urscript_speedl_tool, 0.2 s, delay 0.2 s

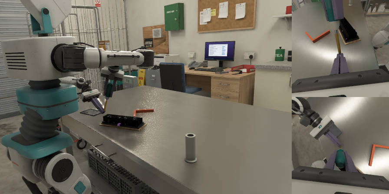R -254 312 1356, -32 91 24, 95 31 9, 30. L -308 434 1399, 59 68 -44, -60 0 -80, 2. Base. Camera 472, -1 25 97, 100 6 0

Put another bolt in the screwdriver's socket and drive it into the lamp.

speedl(in_tool([0.000, 0.000, 0.000, 0.00, 0.00, 0.00]), a=5) # right
rq_move(255) # right
speedl(in_tool([0.000, 0.000, 0.000, 0.00, 0.00, 0.00]), a=5) # left
rq_move(231) # left
set_base([0.000, 0.000, 0.00])
